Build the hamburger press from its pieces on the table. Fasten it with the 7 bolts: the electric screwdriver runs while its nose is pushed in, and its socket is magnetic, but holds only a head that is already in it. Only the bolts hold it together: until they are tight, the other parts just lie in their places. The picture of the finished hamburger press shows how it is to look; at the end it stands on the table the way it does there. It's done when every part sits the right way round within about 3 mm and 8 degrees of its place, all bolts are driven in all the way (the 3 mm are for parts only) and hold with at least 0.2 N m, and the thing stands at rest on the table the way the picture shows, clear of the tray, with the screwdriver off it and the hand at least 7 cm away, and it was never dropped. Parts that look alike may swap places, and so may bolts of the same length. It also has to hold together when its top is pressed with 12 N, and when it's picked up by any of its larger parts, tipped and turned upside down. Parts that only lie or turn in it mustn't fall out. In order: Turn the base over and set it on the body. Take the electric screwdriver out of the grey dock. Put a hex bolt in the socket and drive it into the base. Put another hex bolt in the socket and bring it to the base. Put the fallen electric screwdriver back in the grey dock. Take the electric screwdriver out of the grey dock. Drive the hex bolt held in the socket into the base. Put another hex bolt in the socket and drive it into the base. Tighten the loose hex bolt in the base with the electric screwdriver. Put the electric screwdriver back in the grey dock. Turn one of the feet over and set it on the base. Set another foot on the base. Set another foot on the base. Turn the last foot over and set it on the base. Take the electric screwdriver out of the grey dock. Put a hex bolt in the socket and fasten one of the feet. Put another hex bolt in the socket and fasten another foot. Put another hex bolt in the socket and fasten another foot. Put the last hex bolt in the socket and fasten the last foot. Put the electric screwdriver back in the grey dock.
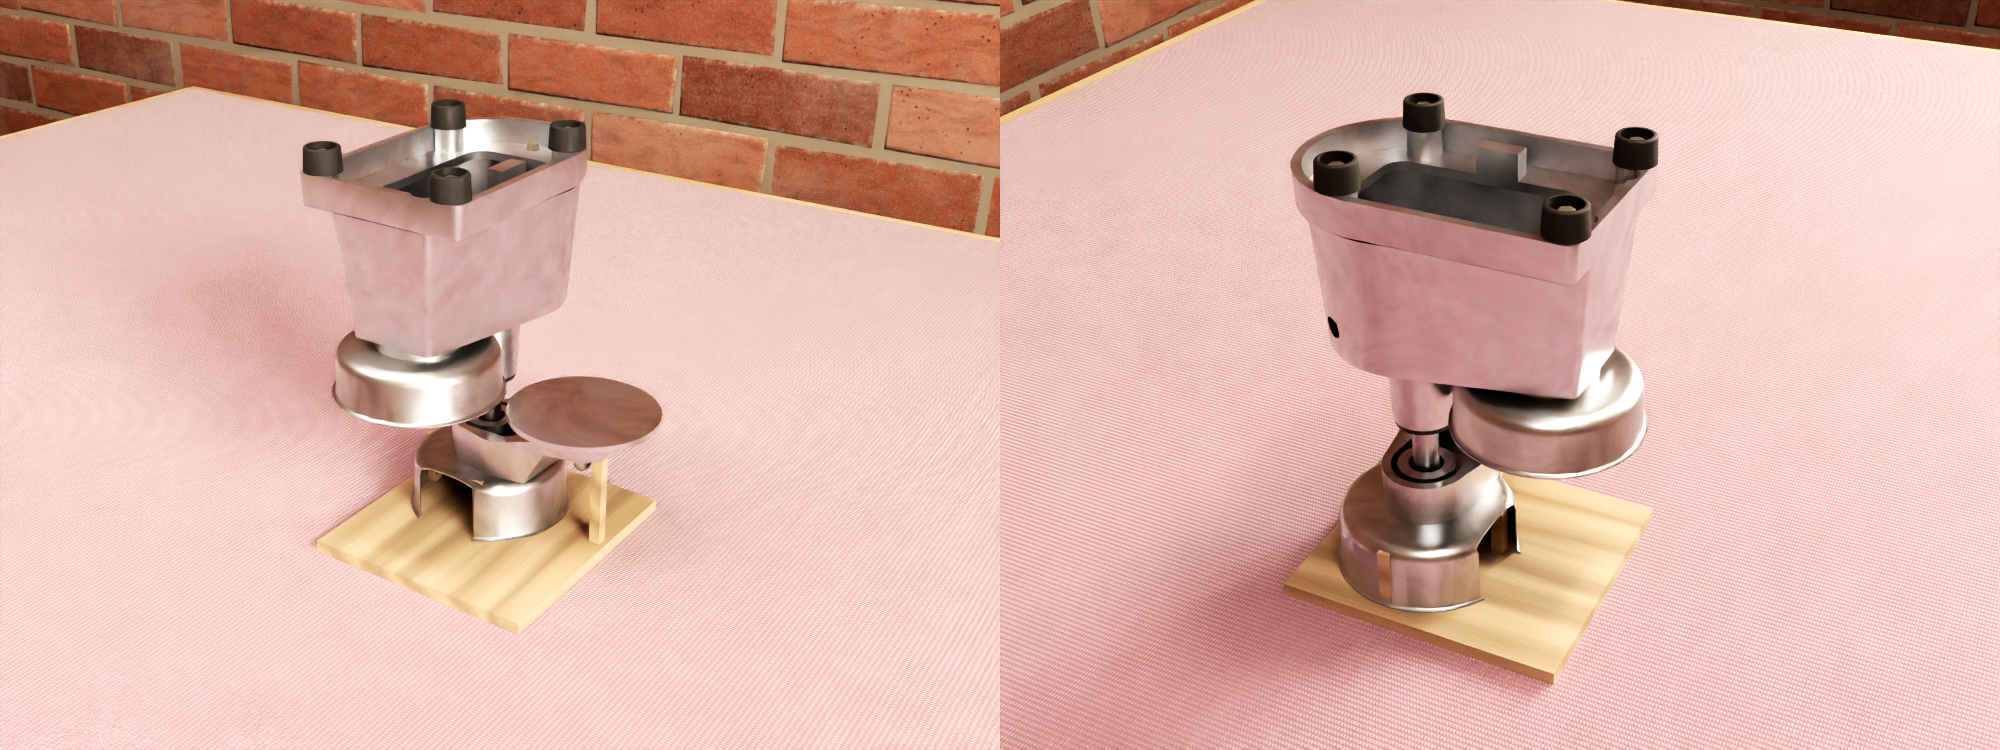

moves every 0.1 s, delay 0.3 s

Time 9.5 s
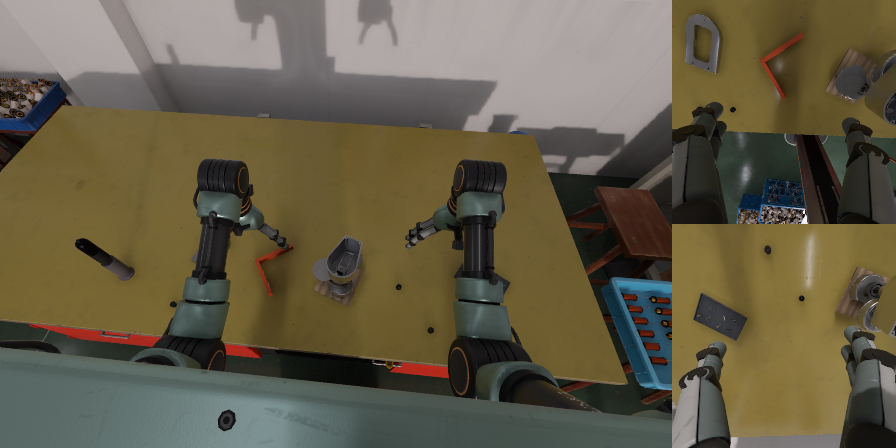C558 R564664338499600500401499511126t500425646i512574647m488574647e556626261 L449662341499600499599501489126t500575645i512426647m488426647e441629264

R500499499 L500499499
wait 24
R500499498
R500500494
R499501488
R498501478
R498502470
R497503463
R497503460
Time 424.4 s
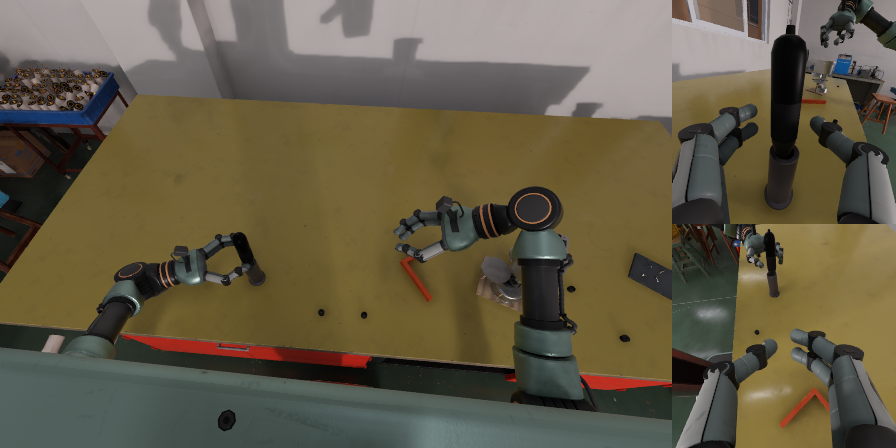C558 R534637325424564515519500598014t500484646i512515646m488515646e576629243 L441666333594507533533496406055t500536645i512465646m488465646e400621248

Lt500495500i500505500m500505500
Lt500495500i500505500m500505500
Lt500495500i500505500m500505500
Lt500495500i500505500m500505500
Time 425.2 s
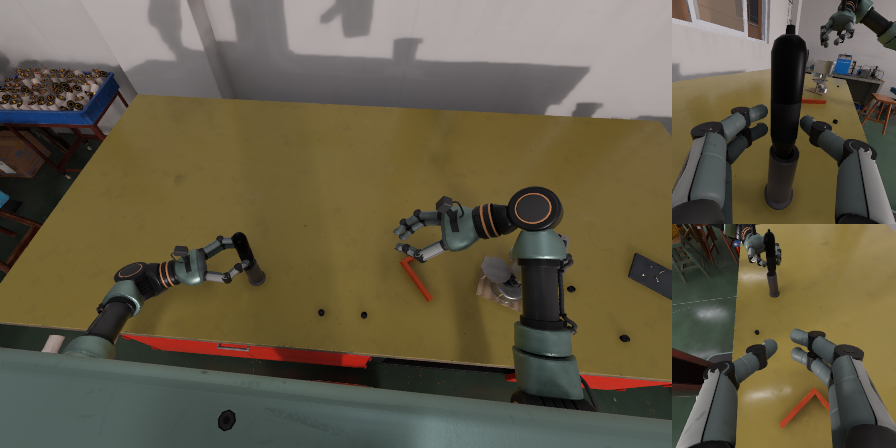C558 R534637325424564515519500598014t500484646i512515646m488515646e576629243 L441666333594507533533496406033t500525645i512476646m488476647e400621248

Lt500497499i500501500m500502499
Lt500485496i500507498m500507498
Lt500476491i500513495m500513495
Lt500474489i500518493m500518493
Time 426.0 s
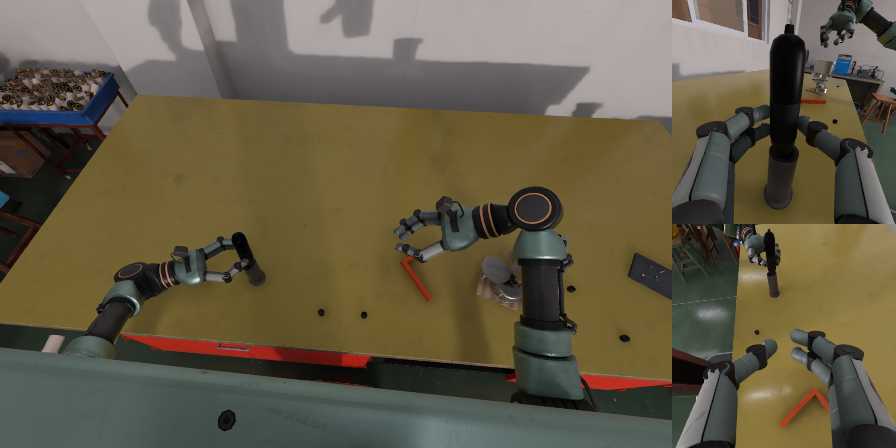C558 R534637325424564515519500598014t500484646i512515646m488515646e576629243 L441666333594507533533496406026t500522645i512479646m488479646e400621248

L501496499m500519493
L501493500
L501488500
L501482500
L501476500
L501470501
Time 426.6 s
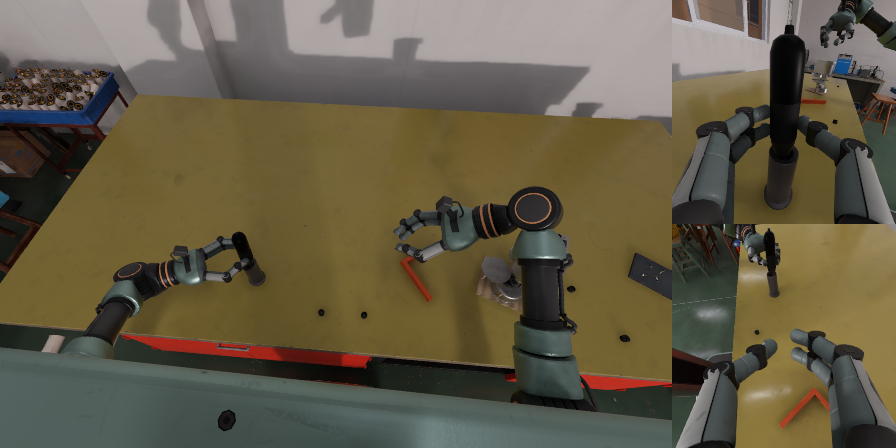C558 R534637325424564515519500598014t500484646i512515647m488515646e576629243 L441664333594507533533496406026t500522645i512479646m488479646e399621247

L502465502
L502462502
L501459502
L501461501
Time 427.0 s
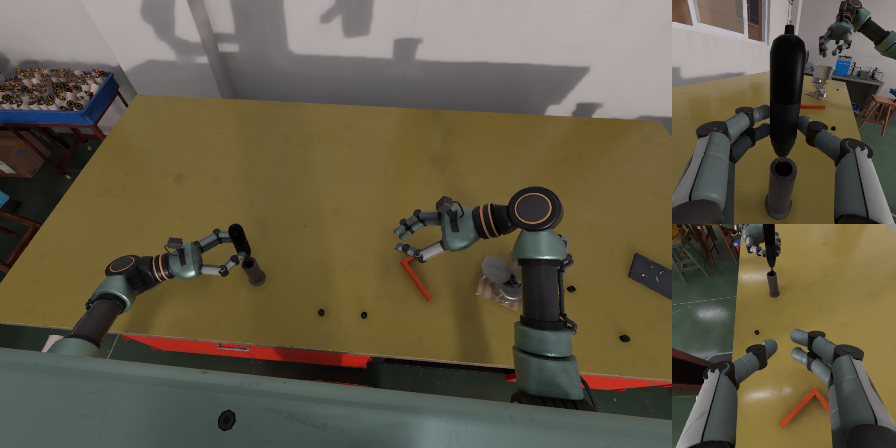C558 R534637325424564515519500598014t500484646i512515646m488515646e576629243 L441654334594507533533496406026t500522645i512479646m488479646e393617243

L502464500
L503472500
L503481500
L502488500
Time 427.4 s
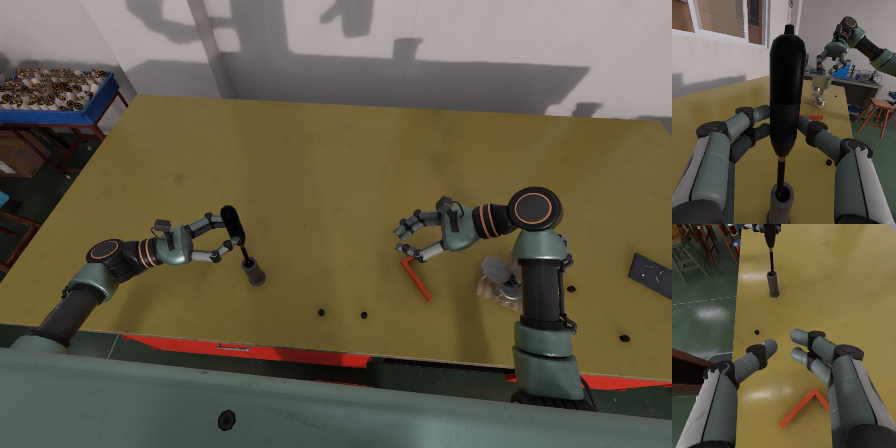C558 R534637325424564515519500598014t500484646i512515646m488515646e576629243 L442639335594507533533495406026t500522645i512479646m488479646e384609241

hold
hold
hold
hold
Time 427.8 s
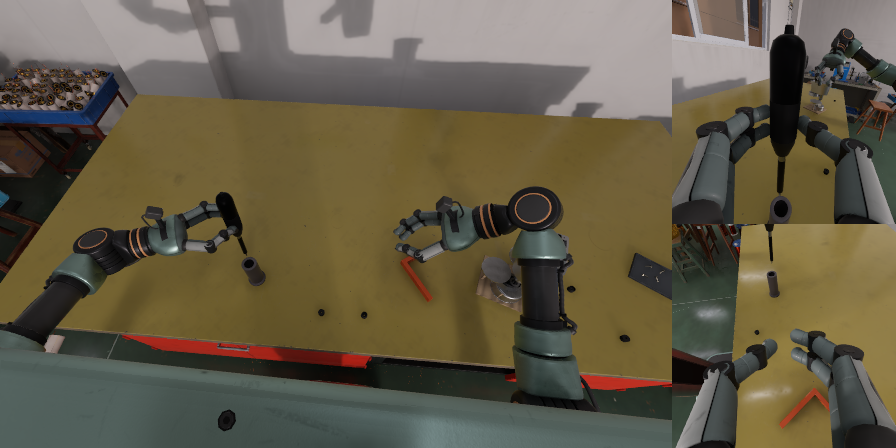C558 R534637325424564515519500598014t500484646i512515646m488515646e576629243 L442632335594507533533495406026t500522645i512479646m488479646e381606241

hold
hold
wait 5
Li500520493
hold
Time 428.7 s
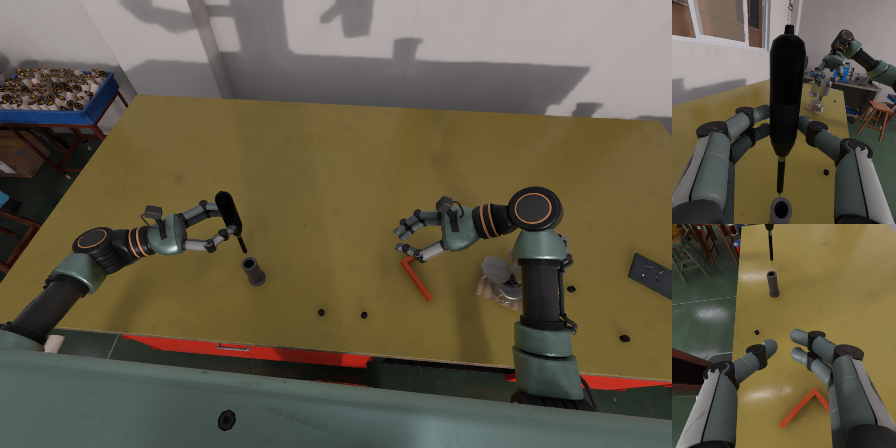C558 R534637325424564515519500598014t500484646i512515646m488515646e576629243 L442632335594507533533496406026t500522645i512479646m488479646e381606241

hold
hold
hold
hold
Lm500520493
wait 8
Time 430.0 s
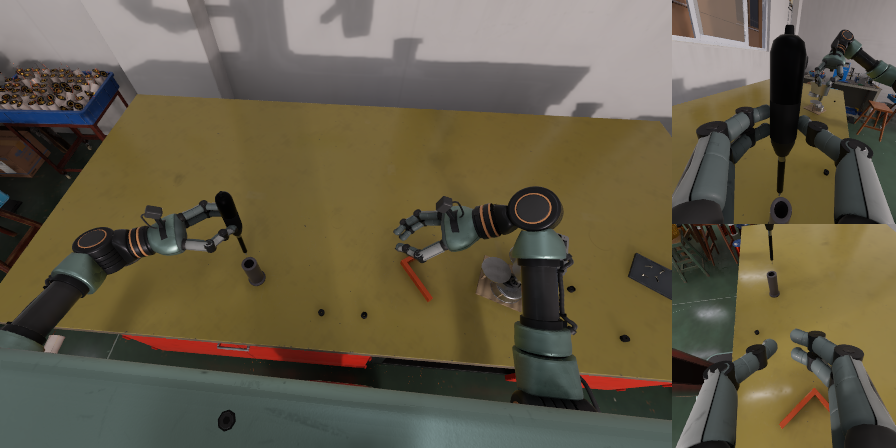C558 R534637325424564515519500598014t500484646i512515646m488515646e576629243 L442632335594507533533496406026t500522645i512479646m488479646e381606241

hold
hold
hold
Lt500477491
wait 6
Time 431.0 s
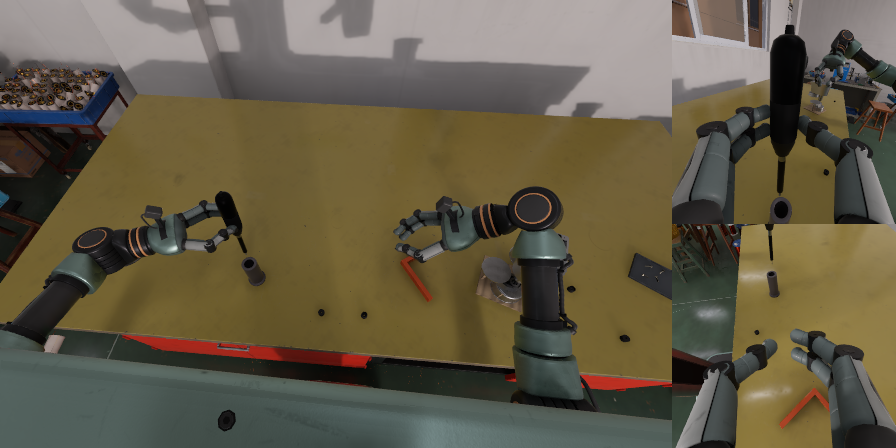C558 R534637325424564515519500598014t500484646i512515646m488515646e576629243 L442632335594507533533496406026t500522645i512479646m488479646e381606241

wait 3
L501501498
L500506497
L500514497
L500520497
L500526497
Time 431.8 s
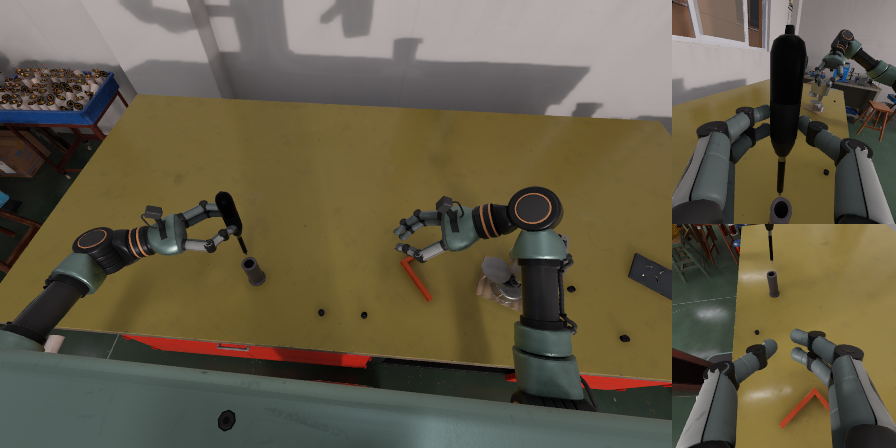C558 R534637325424564515519500598014t500484646i512515646m488515646e576629243 L442633335594507533533496406026t500522645i512479646m488479646e382607241

L499530496
L499532496
L499532496
L500531496
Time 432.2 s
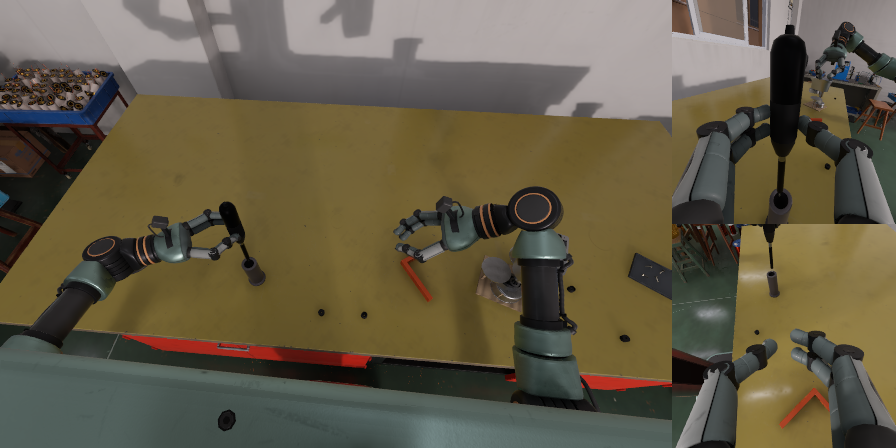C558 R534637325424564515519500598014t500484646i512515646m488515646e576629243 L442642334594506533533496406026t500522645i512479646m488479646e389613241

L499529496
L499524496
L500519497
L501514498
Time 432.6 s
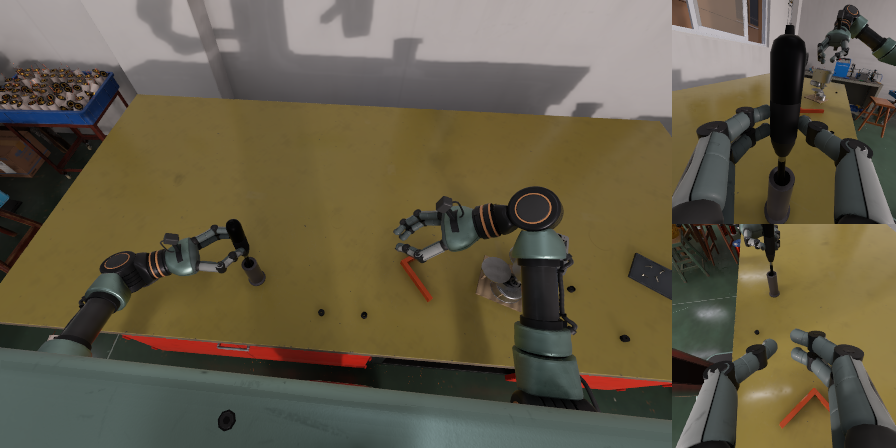C558 R534637325424564515519500598014t500484646i512515647m488515646e576629243 L441656333594506533533495406026t500522645i512479646m488479646e396619244

L500508499
L500504499
L500502499
hold
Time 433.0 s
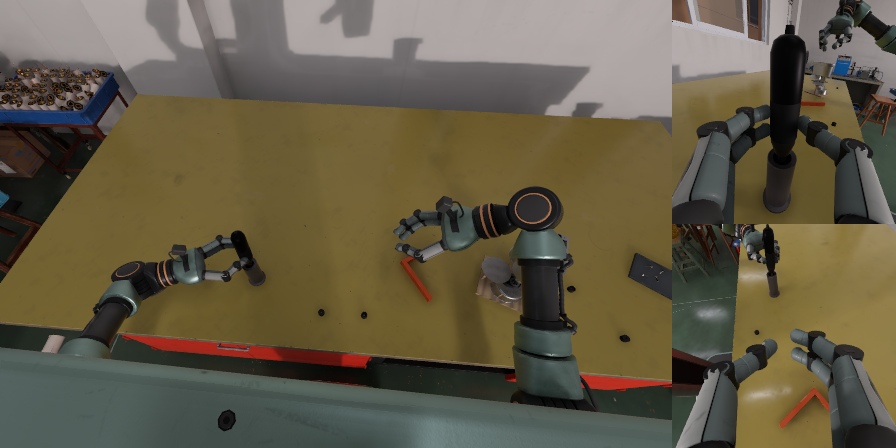C558 R534637325424564515519500598014t500484646i512515646m488515646e576629243 L441664333594506533533496406026t500522645i512479646m488479646e400621247

hold
hold
hold
hold
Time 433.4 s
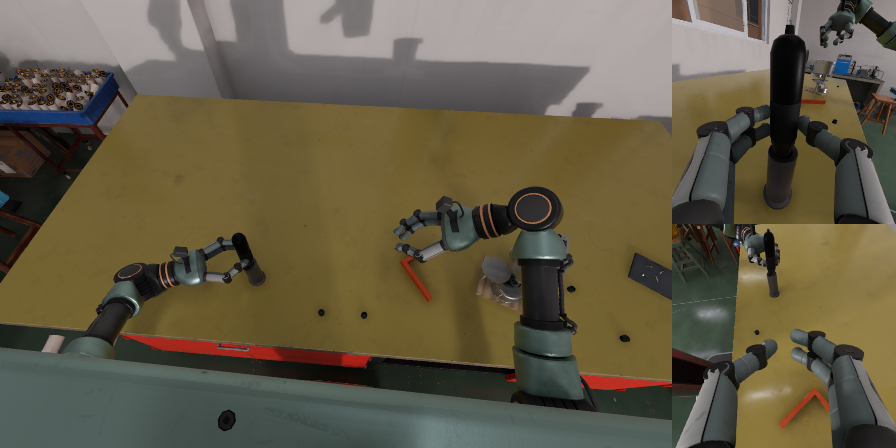C558 R534637325424564515519500598014t500484646i512515646m488515646e576629243 L441665332594507533533496406026t500522645i512479646m488479646e400621247

L501498499
hold
hold
hold
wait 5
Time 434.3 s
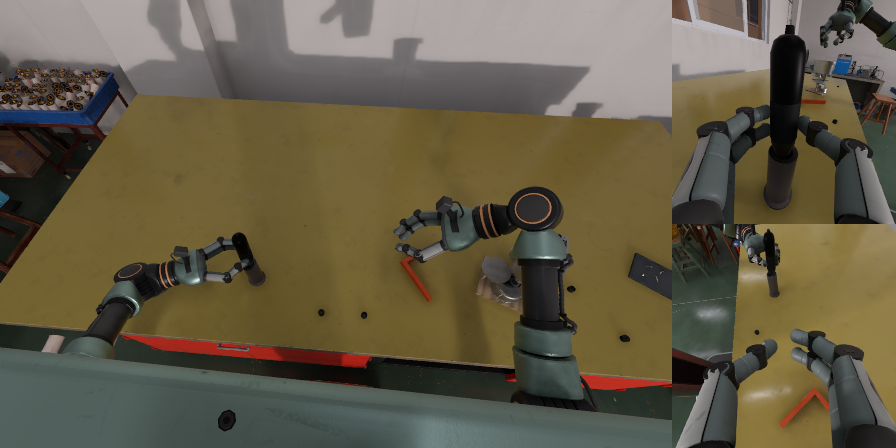C558 R534637325424564515519500598014t500484646i512515646m488515646e576629243 L441665333594507533533496406026t500522645i512479646m488479646e400621247

hold
Li500519492
Lt500485495i500513496m500513496
Lt500496499i500503499m500503499
Lt500501500i500499500m500499500
Lt500502500i500497500m500497500
Lt500503500i500497500m500497500
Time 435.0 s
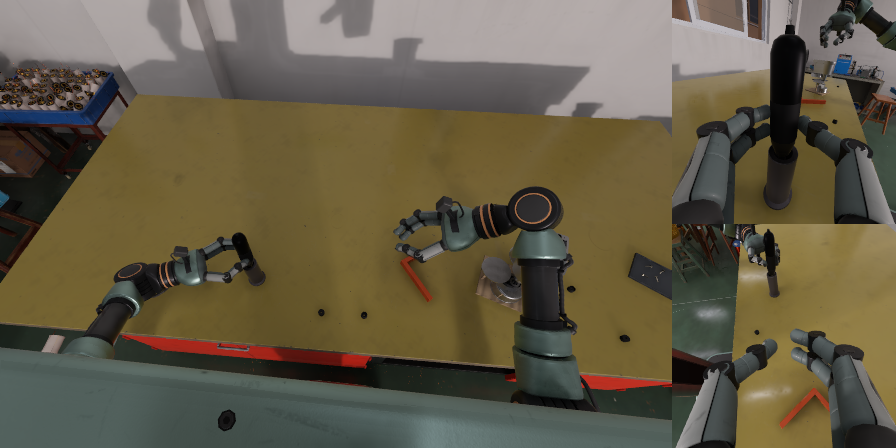C558 R534637325424564515519500598014t500484646i512515646m488515646e576629243 L441665333594507533533496406027t500523645i512479646m488479646e400621247

L500499499t500505500i500495500m500494500
Lt500508500i500492500m500492500
hold
hold
